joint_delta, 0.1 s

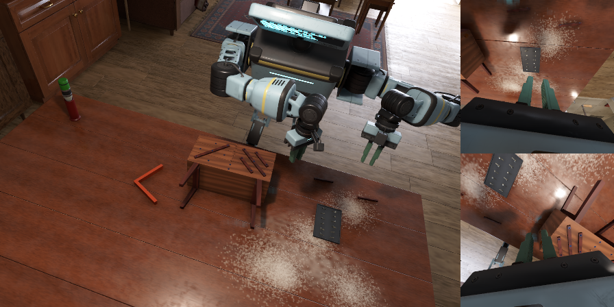R joints 130 -3 -86 76 -81 95 33, 475 93 238, 1 -1 -100, 74 -67 1, 18. L joints 119 80 -68 136 -89 91 -134, 406 329 253, 34 -5 -94, 17 99 0, 18. Torso joints 379. Base. Camera 1271 34 1019, -67 -14 -73, -30 95 9

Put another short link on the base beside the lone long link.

R500500500501500500500500 B500534500
